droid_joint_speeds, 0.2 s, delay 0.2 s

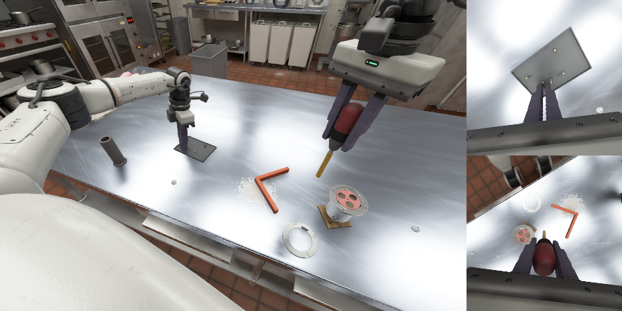R joints 113 6 -95 65 -68 97 -92, 501 -6 257, 0 0 -100, 47 88 0, 36. L joints 81 56 -90 64 -94 90 -18, 501 478 20, -13 6 -99, -45 -89 0, 7. Torso joints 285. Base. Head 30 45. Camera 141 41 496, 61 35 -71, 50 -87 0

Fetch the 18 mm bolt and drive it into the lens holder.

[0.00, 0.00, 0.00, -0.01, 0.00, 0.00, 0.00, 0.80, -0.01, -0.01, 0.00, -0.01, 0.00, -0.01, 0.00, 1.00, 0.000, 0.000, 0.000, 0.00, 0.00, 0.00]
